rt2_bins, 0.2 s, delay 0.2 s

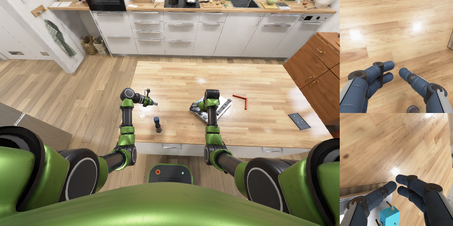R 580 -159 111, 26 56 -79, 41 67 62, 0, tips 0 -8 143, 12 8 145, -12 8 145. L 598 150 151, 43 -27 -86, -35 -93 12, 8, tips 0 13 146, 12 -12 147, -12 -12 147. Base. Camera 100 3 876, 50 2 -87, 4 -100 0

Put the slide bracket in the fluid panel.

0 128 144 137 164 144 99 237 128 128 128 128 128 128 128 128 128 123 152 118 132 160 167 235 128 128 128 128 128 128 128 128 128 128 128 128
